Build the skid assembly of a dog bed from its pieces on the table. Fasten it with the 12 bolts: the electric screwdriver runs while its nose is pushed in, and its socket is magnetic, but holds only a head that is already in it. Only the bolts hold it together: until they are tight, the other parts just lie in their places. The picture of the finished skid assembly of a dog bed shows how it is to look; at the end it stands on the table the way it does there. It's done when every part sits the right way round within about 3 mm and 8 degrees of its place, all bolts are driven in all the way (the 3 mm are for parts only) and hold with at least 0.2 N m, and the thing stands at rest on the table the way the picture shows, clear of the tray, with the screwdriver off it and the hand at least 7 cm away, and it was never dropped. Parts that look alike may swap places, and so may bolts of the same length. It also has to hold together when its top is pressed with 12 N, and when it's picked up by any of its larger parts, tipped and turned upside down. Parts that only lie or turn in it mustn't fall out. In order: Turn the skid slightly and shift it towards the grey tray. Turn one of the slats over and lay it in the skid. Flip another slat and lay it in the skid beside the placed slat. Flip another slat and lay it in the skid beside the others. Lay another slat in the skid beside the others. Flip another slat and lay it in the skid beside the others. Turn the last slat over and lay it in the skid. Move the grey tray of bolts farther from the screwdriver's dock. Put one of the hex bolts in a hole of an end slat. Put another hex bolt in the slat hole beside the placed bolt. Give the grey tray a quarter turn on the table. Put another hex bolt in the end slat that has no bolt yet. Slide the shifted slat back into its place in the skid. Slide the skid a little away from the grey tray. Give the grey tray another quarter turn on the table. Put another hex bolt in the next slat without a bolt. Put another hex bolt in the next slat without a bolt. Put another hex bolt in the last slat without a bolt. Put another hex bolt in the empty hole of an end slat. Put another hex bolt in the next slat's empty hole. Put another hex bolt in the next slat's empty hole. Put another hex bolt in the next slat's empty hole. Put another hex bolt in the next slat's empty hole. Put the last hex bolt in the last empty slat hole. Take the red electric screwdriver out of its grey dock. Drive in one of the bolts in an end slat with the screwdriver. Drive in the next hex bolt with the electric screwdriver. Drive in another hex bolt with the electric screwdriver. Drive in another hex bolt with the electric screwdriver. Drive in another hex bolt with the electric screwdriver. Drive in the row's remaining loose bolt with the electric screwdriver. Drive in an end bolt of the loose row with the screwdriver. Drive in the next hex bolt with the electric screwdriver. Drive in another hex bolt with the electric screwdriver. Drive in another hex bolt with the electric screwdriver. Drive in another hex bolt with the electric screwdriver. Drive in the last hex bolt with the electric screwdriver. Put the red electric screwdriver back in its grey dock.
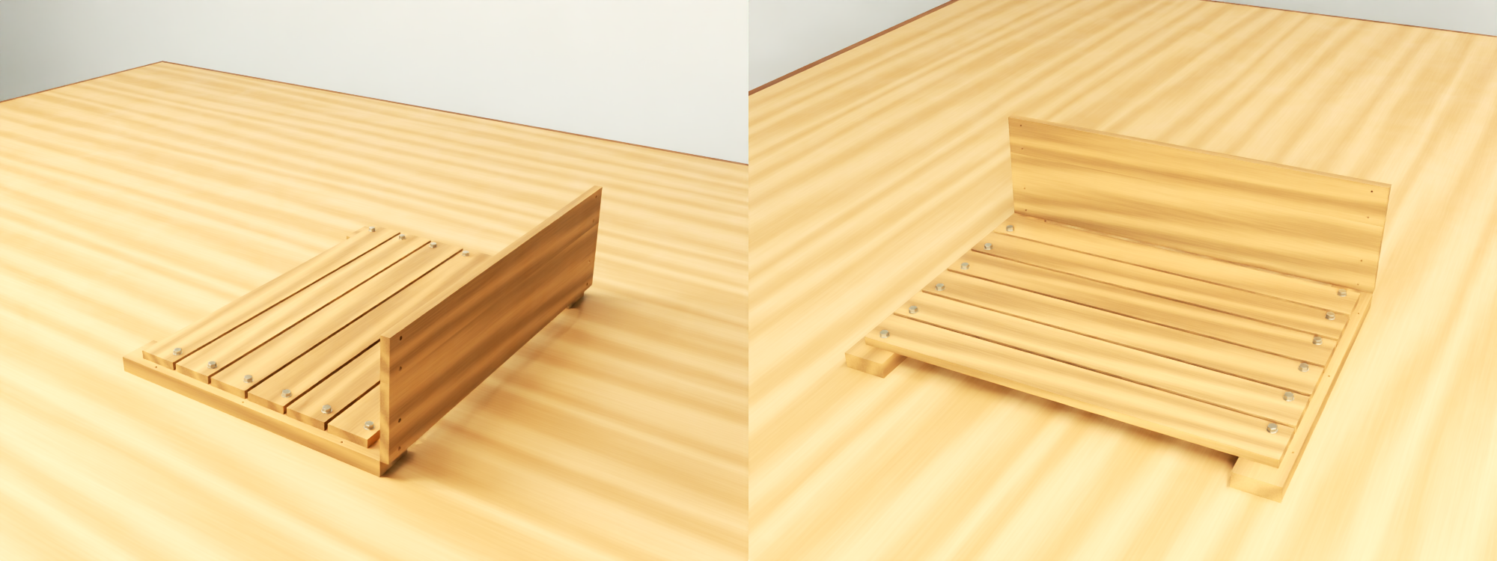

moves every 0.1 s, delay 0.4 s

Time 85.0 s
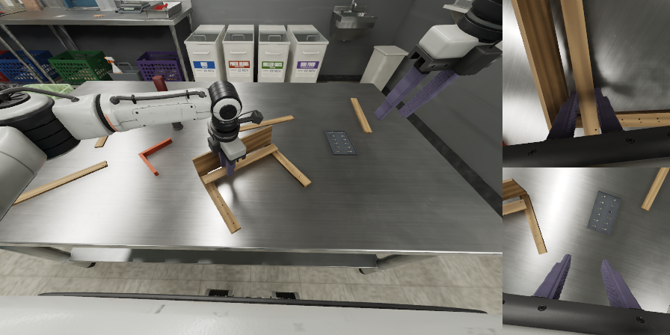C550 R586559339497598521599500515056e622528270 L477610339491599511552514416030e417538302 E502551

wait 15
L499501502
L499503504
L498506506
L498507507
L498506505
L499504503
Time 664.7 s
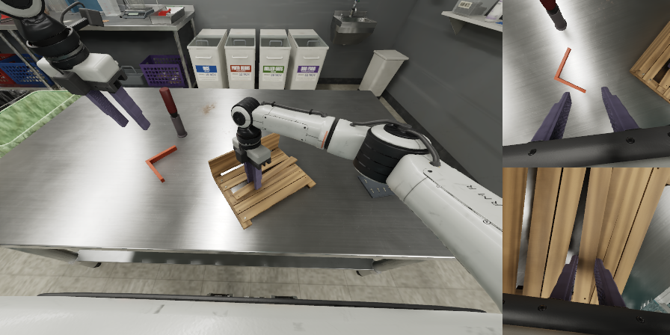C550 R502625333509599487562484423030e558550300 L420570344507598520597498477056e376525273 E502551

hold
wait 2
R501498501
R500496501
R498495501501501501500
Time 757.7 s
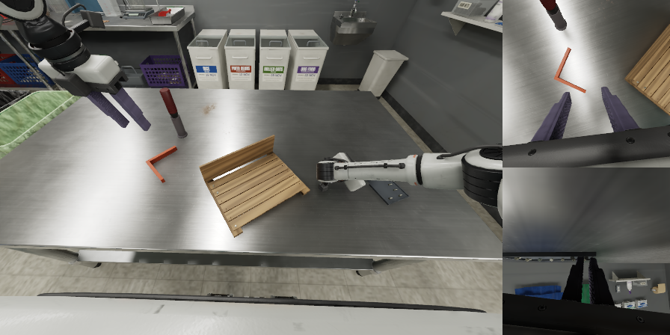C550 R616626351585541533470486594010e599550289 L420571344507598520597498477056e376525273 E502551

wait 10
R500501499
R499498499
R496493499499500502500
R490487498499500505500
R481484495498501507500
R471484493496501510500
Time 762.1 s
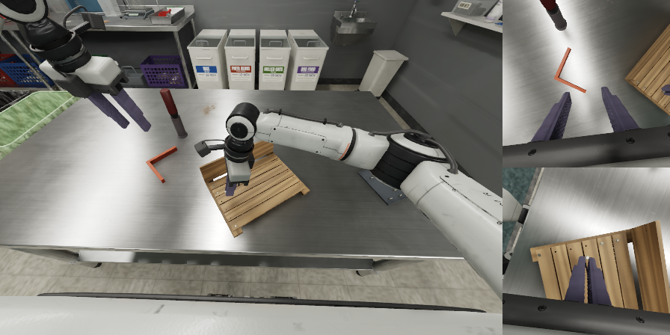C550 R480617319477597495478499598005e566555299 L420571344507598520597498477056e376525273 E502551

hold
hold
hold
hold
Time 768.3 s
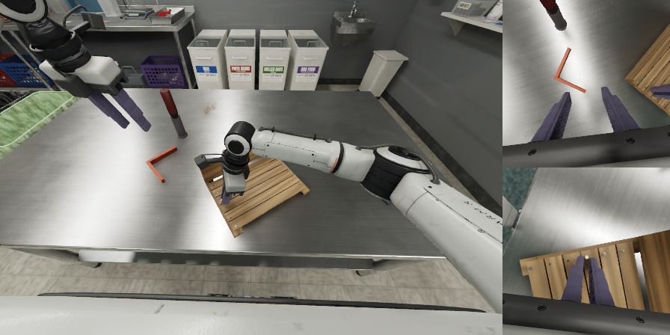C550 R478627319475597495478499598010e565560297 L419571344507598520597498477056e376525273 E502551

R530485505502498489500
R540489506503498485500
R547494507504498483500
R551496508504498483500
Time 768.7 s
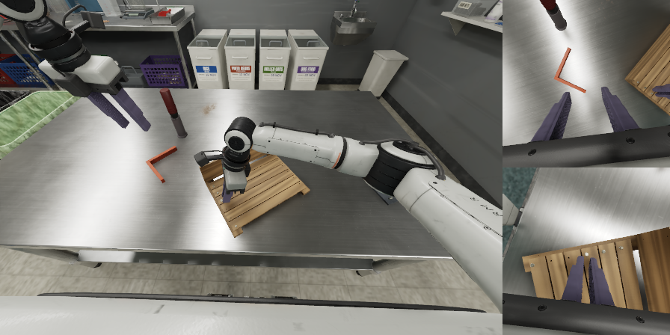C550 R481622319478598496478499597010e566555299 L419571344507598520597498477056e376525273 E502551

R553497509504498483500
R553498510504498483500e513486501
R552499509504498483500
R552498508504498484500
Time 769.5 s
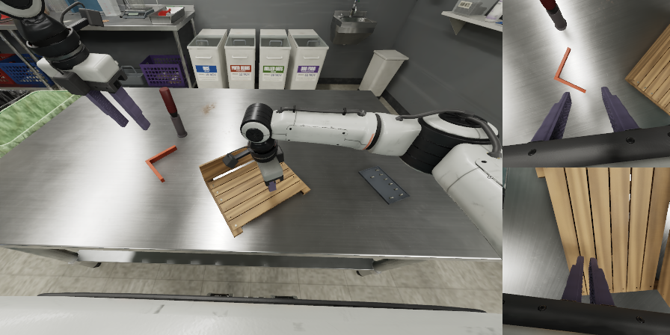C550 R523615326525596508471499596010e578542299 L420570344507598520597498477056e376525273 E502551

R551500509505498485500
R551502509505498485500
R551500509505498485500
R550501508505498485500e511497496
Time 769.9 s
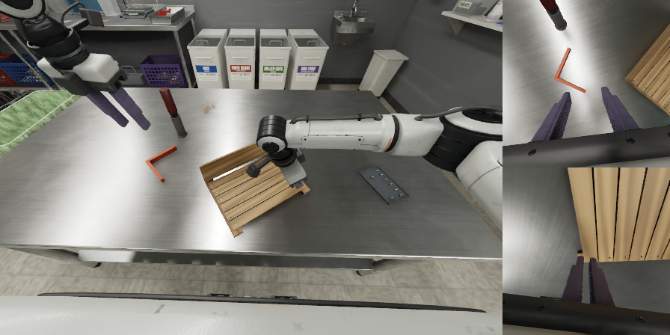C550 R546617330546587515469500595010e584539298 L420571344507598520597498477056e376526273 E502551

R549502509506498485500 Le500500500
R549503509506498485500
R548506508505499485500
R546509507505499486500e510515494
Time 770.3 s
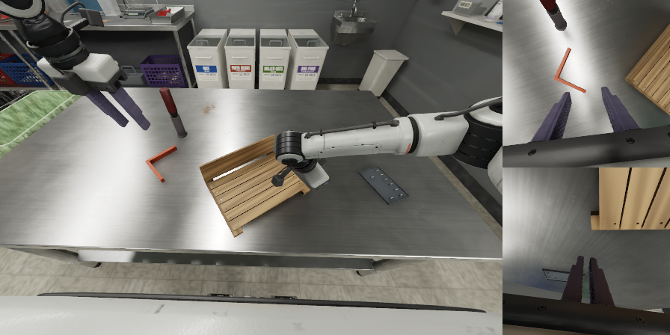C550 R569615334564573524466500594010e590535296 L419570344507598520597498477056e376525273 E502551

R540510507505498488500
R532511505504498491500
R521510503502499494500
R511507502501500497500
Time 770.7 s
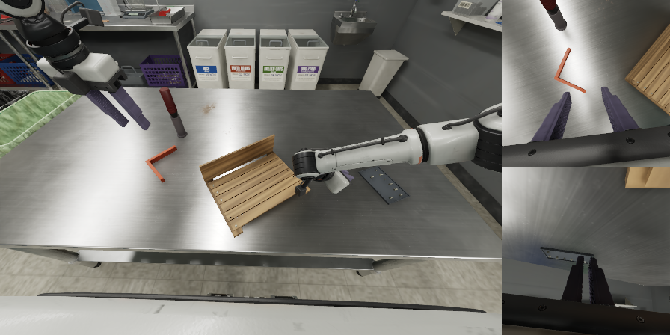C550 R590617338578554530464500593010e594539294 L420570344507598520597498477056e376525273 E502551

hold
hold
R500500500
hold
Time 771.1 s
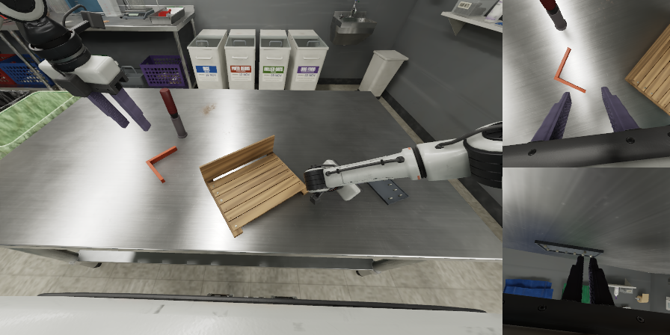C550 R603622339584543534462501592010e595544292 L419571344507598520597498477056e376525273 E502551

hold
hold
hold
hold
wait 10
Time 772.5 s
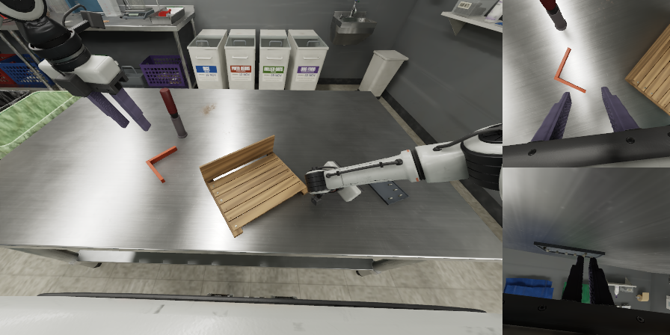C550 R603622340584543534462500592010e596544292 L420571344507598520597498477056e376525273 E502551

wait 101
R501500501
R506500503
R513501505
R520502507
R524502509e514502492
R524503510
R521504507e512505492
R512505505
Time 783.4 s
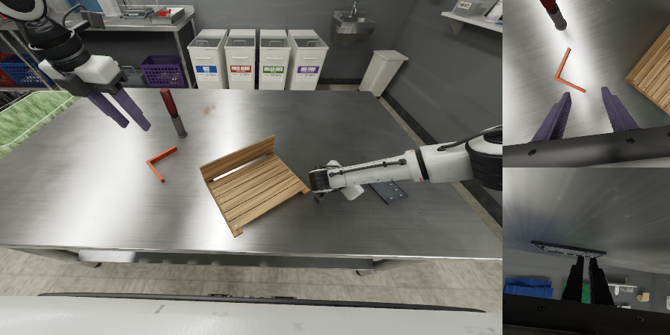C550 R609623342584542534462500593010e598543291 L420571344507598520597498477056e376525273 E502551

R504508502e503509496
R500506501
R500504499e502507497
R500502500
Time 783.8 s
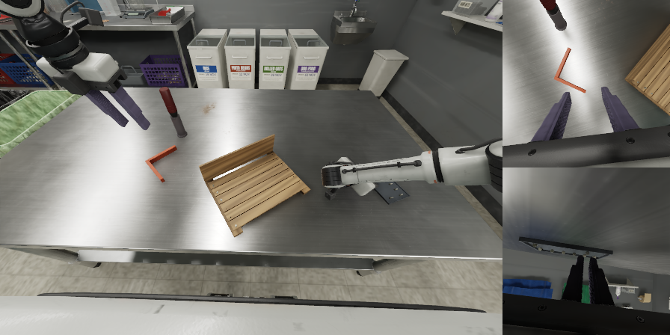C550 R617624345584543534462501593010e603544288 L419570344507598520597498477056e376525273 E502551

hold
hold
R500501500500500500489
hold
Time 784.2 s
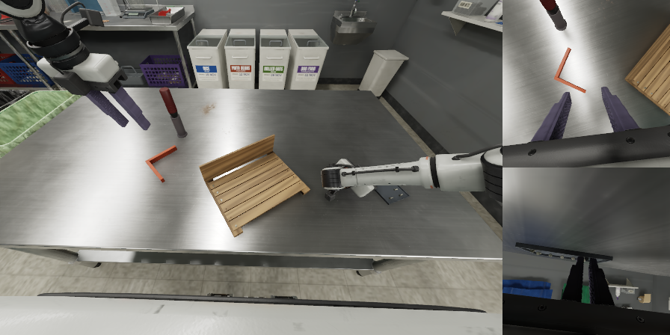C550 R617626345584542534462500593010e603547287 L420570344507598520597498477056e376525273 E502551

hold
hold
hold
hold
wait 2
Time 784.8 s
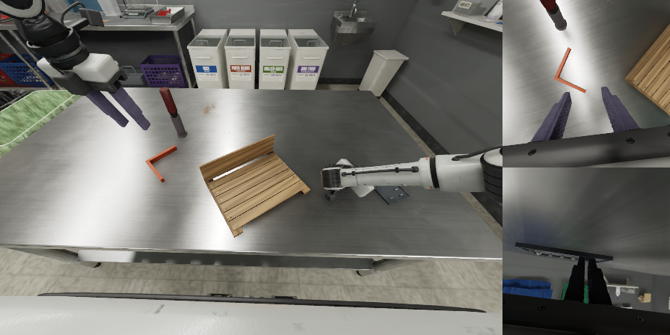C550 R618626345584542534462500593006e603548287 L420570344507598520597498477056e376525273 E502551

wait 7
R499498500500500501500
R497494499
R491488498499500504500
R482483496497501507500
R471482492496502510500
R460485489495502513500
R453489488494502515500
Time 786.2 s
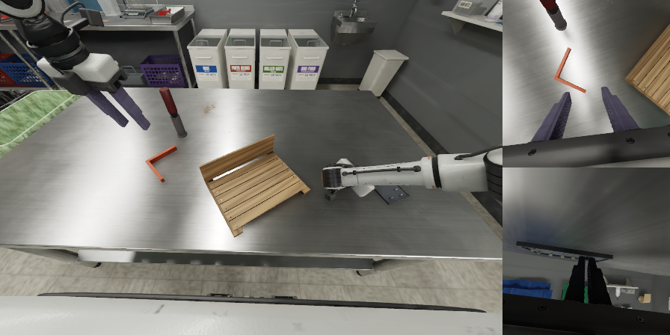C550 R616624345583544534462500592006e605545287 L419570344507598520597498477056e376525273 E502551

R450492488493502516500e493491506
R448494488494502515500
R448495487495503515500
R448496487495503515500
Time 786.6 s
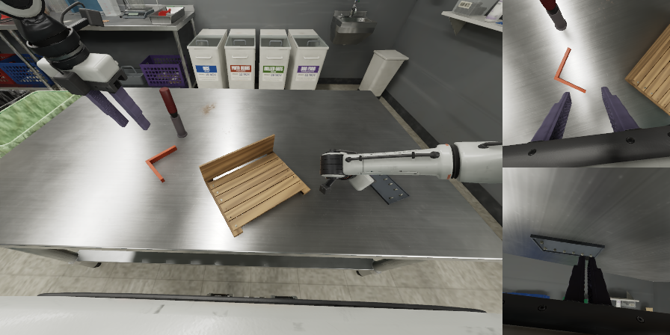C550 R602617341575560530464499593006e605540287 L420570344507598520597498477056e376525273 E502551

R448497487494502515500
R448497486495501515500e487499508
R448498487495502515500
R447498488495502514500
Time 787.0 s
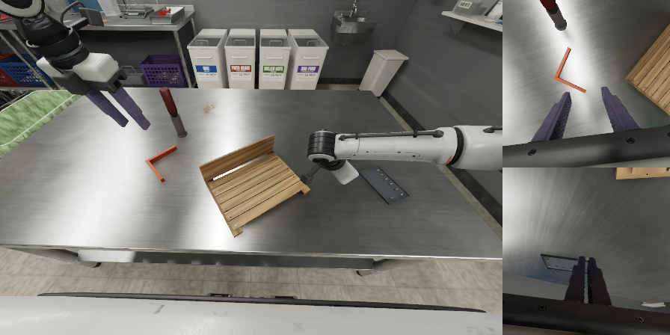C550 R579614335559578521467499594006e601538290 L420570344507598520597498477056e376525273 E502551

R447497488495502514500
R447498487496502515500
R448499488496502515500
R448499488496502515500
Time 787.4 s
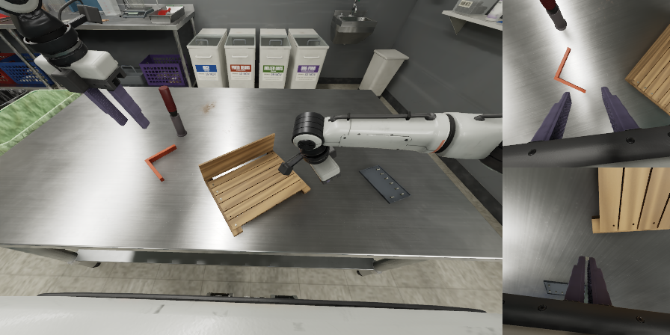C550 R556612330541590513470500595006e594538294 L420568344507598520597498477056e376524273 E502551

R446499487496501515500e484506504
R445499486496501515500
R446500486496502515500
R447502486496502515500
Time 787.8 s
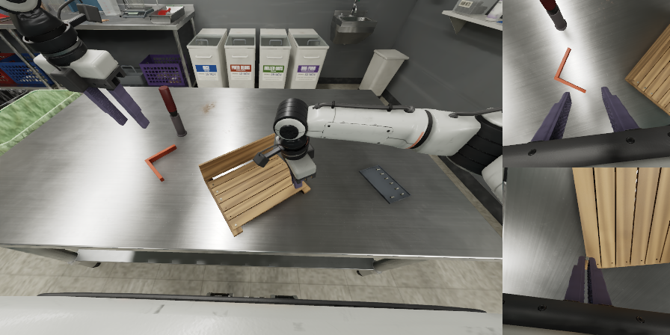C550 R532611324520598506473500596006e587541297 L420568344507598520597498477056e376524273 E502551

R446502487497502516500
R450504488497502515500
R456506490497501513500e486513500
R466507493498501509500
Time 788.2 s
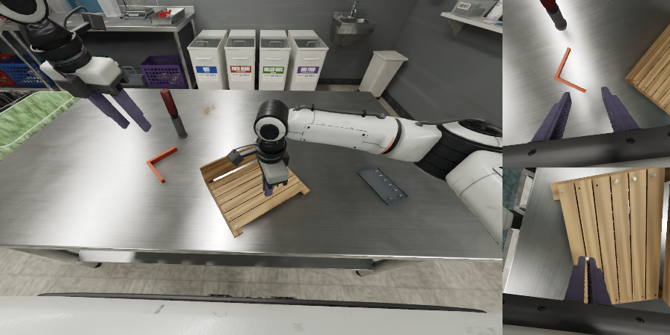C550 R508614318498600500475500597006e579548298 L419571344507598520597498477056e376525273 E502551

R478507495499501506500
R489505497
hold
hold
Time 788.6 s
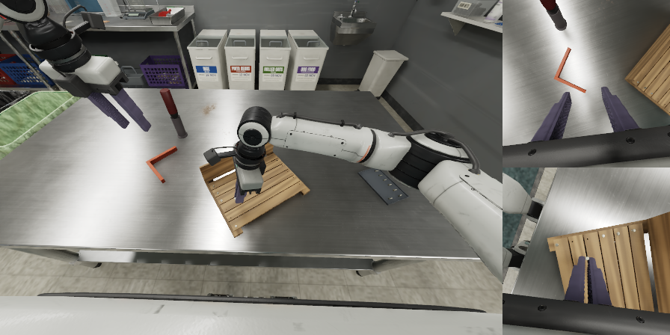C550 R487616313478597495477500597006e572554298 L419571344507598520597498477056e376525273 E502551

hold
hold
hold
hold
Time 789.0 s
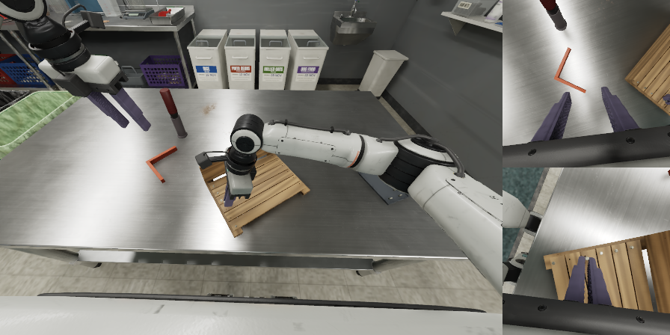C550 R482618312475597495478500598006e571555298 L420571344507598520597498477056e376525273 E502551

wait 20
R500502500
R500508499
R500513499
R500515499
R500514499
R500510500
R500506501
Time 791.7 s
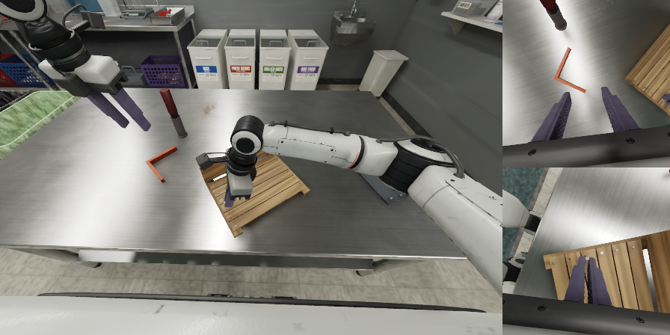C550 R483620311475597495478500598006e571557297 L420571344507598520597498477056e376525273 E502551

R500503501
R500501501
R499501501
R498501500
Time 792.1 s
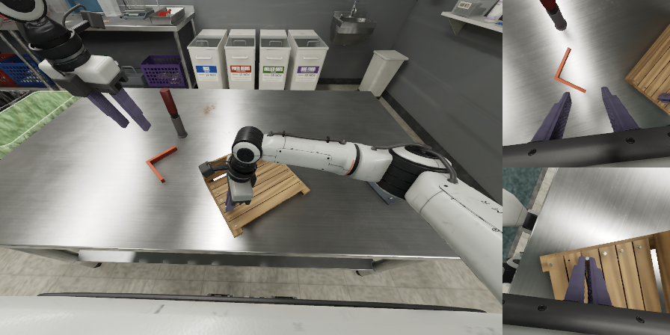C550 R483625311475597495478500598006e571559297 L420571344507598520597498477056e376525273 E502551

R499501498
hold
R501501498
R502502498
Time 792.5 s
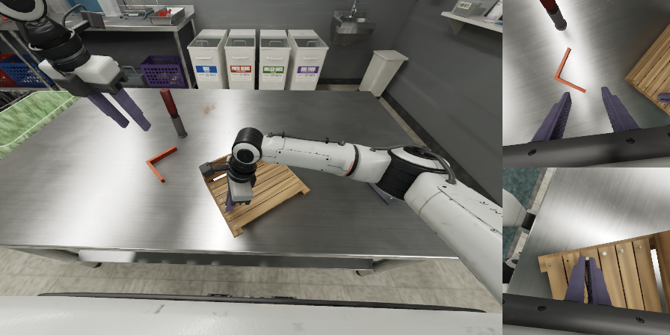C550 R482626312474597495478500598006e571559297 L420571344507598520597498477056e376525273 E502551

R502501500
R502500501
R502500502
R501500503
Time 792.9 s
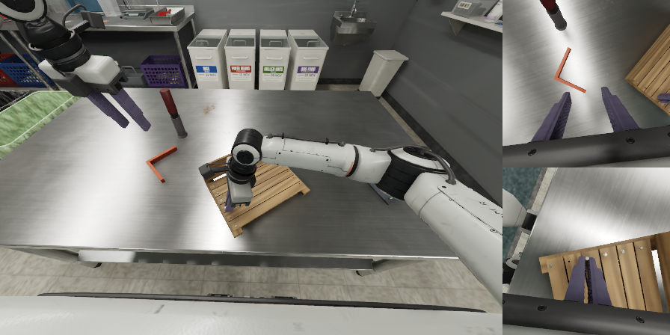C550 R482626311474597495478499598006e571560296 L420571344507598520597498477056e376525273 E502551

hold
R500501502
hold
R500501501
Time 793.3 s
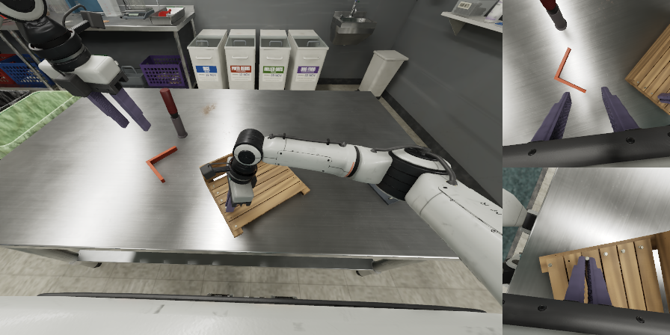C550 R483626311474596494478500598006e572560296 L420571344507598520597498477056e376525273 E502551

hold
hold
hold
hold
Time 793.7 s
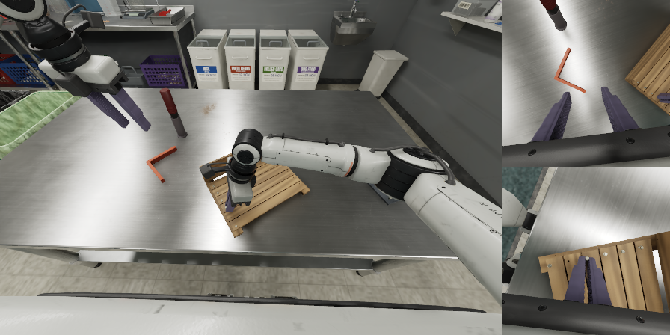C550 R482626311475597494478500598006e571560296 L420571344507598520597498477056e376525273 E502551

hold
hold
hold
R501501501501500500514
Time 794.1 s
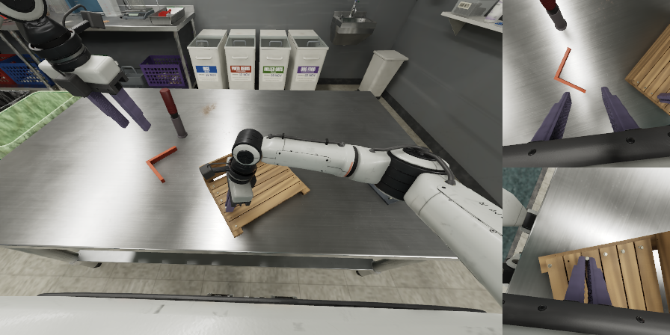C550 R482626311475597494478500598006e571560296 L420571344507598520597498477056e376525273 E502551

R501501501501500500505
hold
hold
hold
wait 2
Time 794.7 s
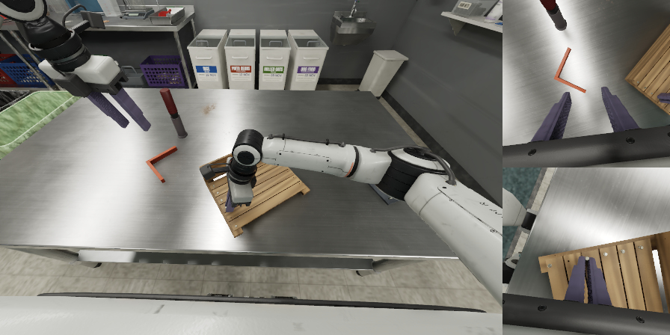C550 R483626312474597495478499598018e571560296 L420571344507598520597498477056e376525273 E502551

R500497500
R501493500500500499500
R507488501500500497500
R515485501500499494500
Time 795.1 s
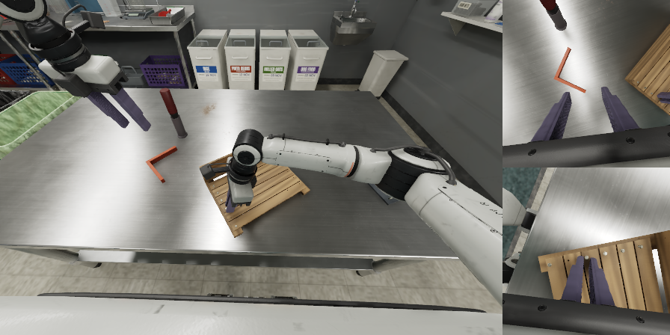C550 R483626311475597495478499598011e571560296 L420571344507598520597498477056e376525273 E502551

R528486502501499489500
R539488502502499486500
R547492502501498483500e509480504
R552495503501498482500
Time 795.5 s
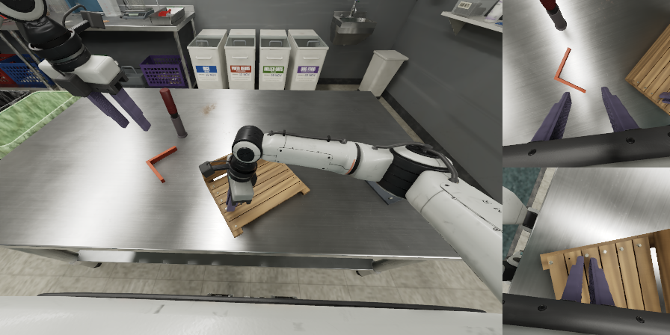C550 R485622312478597495478500598011e572556297 L420571344507598520597498477056e376525273 E502551

R554497503502498482500
R554498504502498483500
R553499504501498483500
R553500504502498483500e511486499
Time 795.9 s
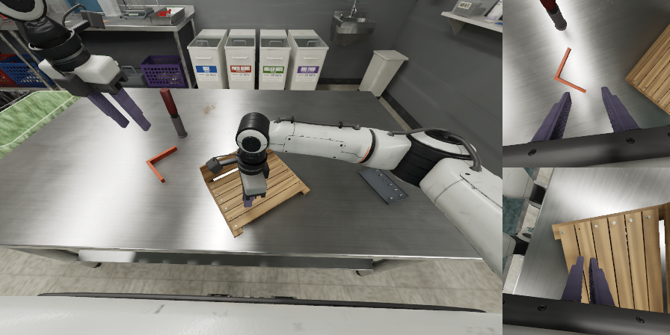C550 R503617313500600497476503597011e576548299 L419570344507598520597498477056e376525273 E502551

R552500503502498483500e510478499
R551499503502499484500e508473499 Le500499500
R550499504502499484500e507476499
R551500504502498484500e506480498 Le500503501
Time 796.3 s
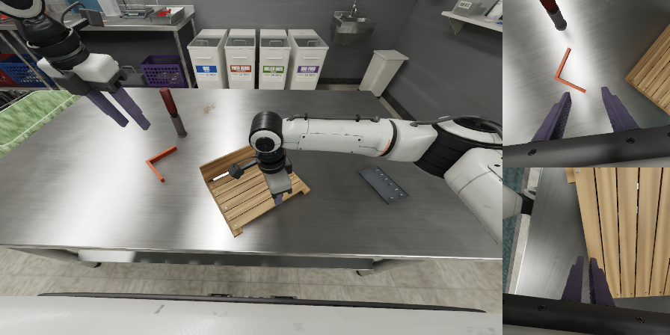C550 R527616314525597501474506596011e583543298 L420570344507598520597498477056e376525273 E502551

R551499504502498484500e507482498
R552500503503499484500
R552500504503499485500
R551501504503498485500e509499496
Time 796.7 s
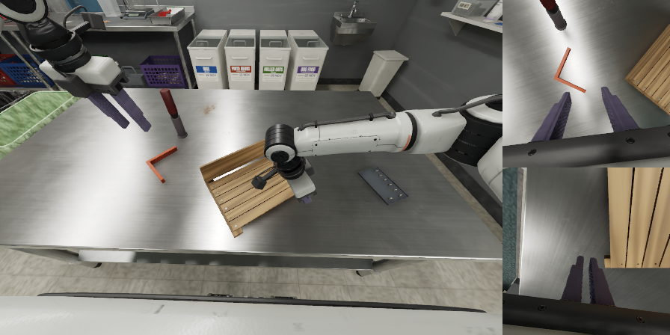C550 R550617316548588505474509596011e586534297 L420572344507598520597498477056e376526273 E502551

R550502504503498484500
R550503503503498484500
R550504503503498484500
R547506503503498485500
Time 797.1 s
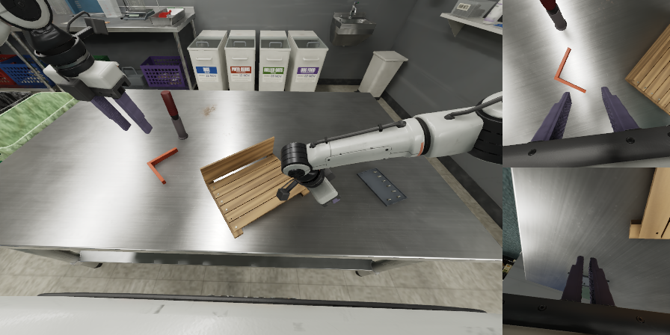C550 R573618317567574509474512596011e591532295 L420573344507598520597498477056e376527273 E502551

R541510503503499487500
R535511503503499490500
R524510502502499493500
R514508501
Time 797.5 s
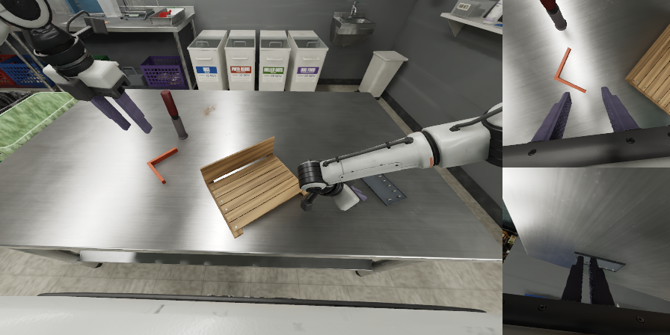C550 R595619319582555515474514596011e595535294 L419573344507598520597498477056e376527273 E502551

R505504500500500499500
R501501500
hold
hold
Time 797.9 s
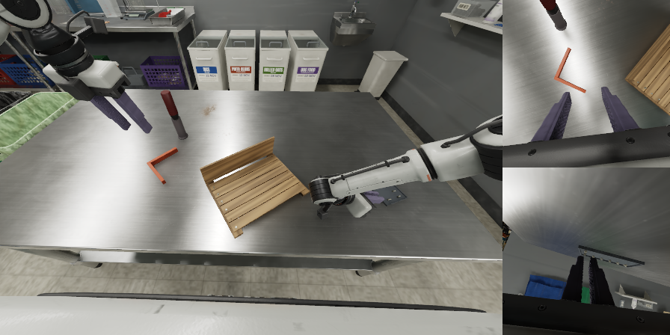C550 R609624320589543517475514596011e596540293 L419573344507598520597498477056e376527273 E502551

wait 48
R501500501
R506501502
R512501503
R520502505
R525502506e520504488
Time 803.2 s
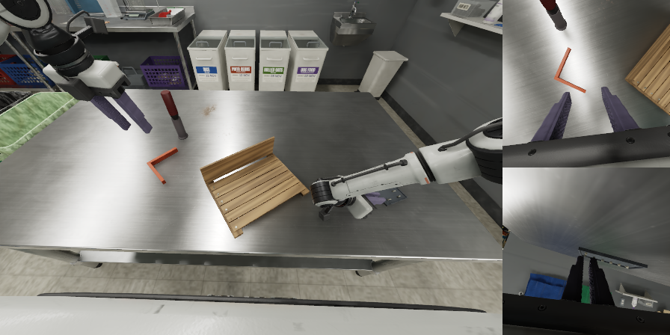C550 R610624320589542517475514596011e596540293 L420573344507598520597498477056e376527273 E502551

R524503505e523509485
R521504503e518509486 Le500498500
R512505503
R505507501e504509495
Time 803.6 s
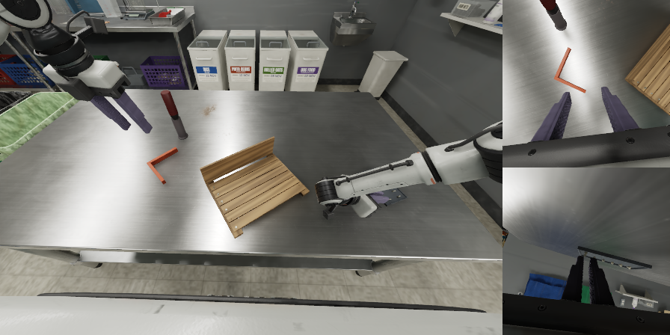C550 R616625322589542517475514596011e601540290 L420573344507598520597498477056e376527273 E502551

R501507500
R500504500e502508497
R499502501
hold
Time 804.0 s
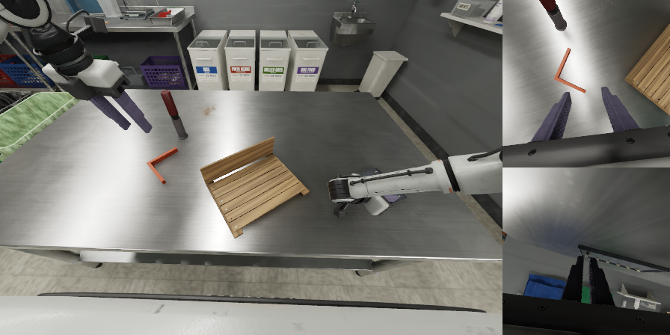C550 R624627323589542517475514596011e606545286 L420573344507598520597498477056e376527273 E502551

hold
R500502500500499500489
hold
hold
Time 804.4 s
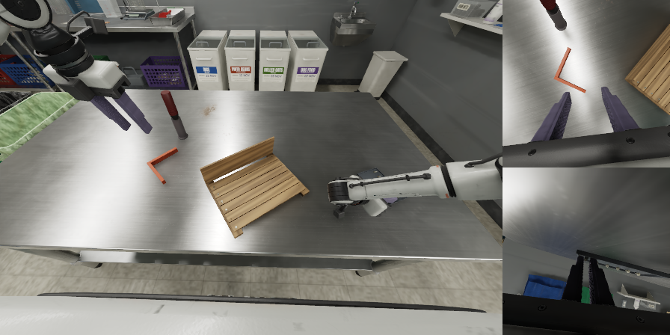C550 R624628323589542517475514596011e607546285 L420573344507598520597498477056e376527273 E502551

hold
hold
hold
R500501499
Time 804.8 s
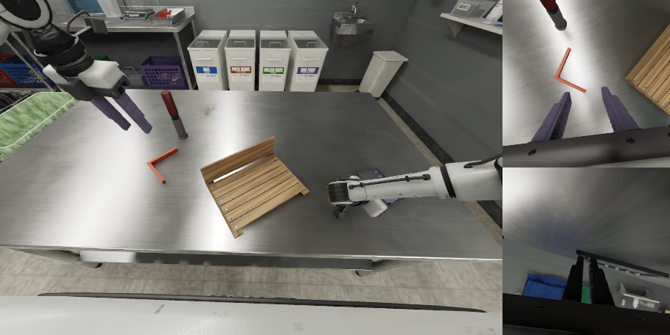C550 R624628323589541518475514596006e607547285 L420573344507598520597498477056e376527273 E502551

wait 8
R499497499499501501500
R497493499499501502500
R489487499499500504500
R479483497498501508500
R468483495498502512500
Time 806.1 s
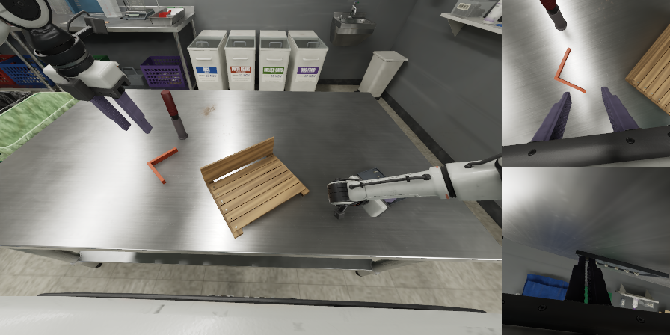C550 R624628323589542517475514596005e607546285 L420573344507598520597498477056e376527273 E502551

R459485493497502514500
R453489493496502515500
R449492493496502516500e494491506
R447494493497502516500
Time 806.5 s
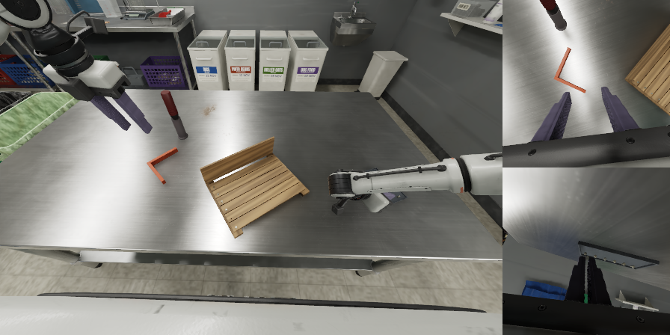C550 R615622322583553515474513596005e610540283 L419573344507598520597498477056e376527273 E502551

R447496493497502516500
R447497493497502516500
R447498493497502516500
R447498493497502515500e487500509
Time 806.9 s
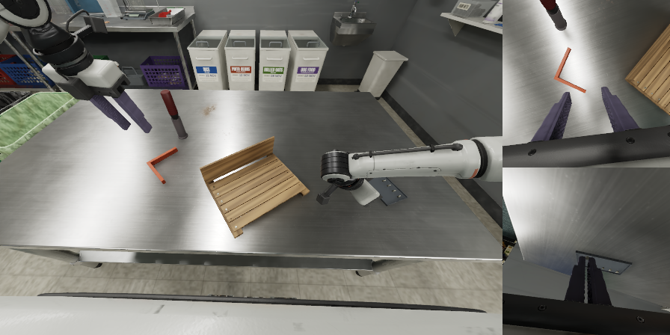C550 R593617319569572510474512596005e608536285 L419572344507598520597498477056e376527273 E502551

R447498492497502515500
R446497492498501515500
R447497492498501515500
R447498493497502515500
